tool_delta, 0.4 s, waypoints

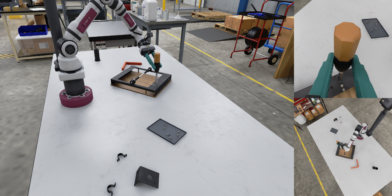R 60 409 1015, 47 56 -69, -83 1 -56, 30. Camera 575, 1 52 86, 100 -1 0

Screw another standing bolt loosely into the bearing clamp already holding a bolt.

R498501498500500500470
